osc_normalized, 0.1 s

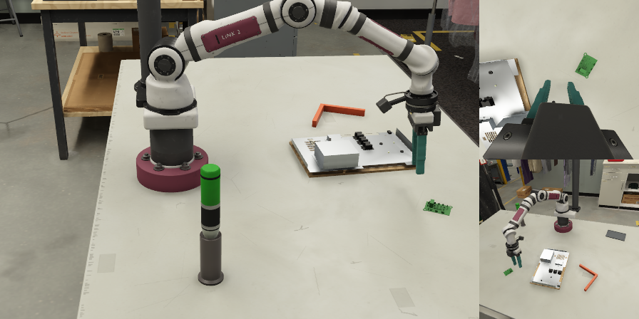R 552 -123 832, 11 -3 -99, -16 -99 1, 34. Camera 1 -1324 1496, 11 88 -47, 99 -11 2

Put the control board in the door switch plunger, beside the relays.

[0.014, -0.054, -0.008, 0.005, -0.006, -0.102, 0.14]
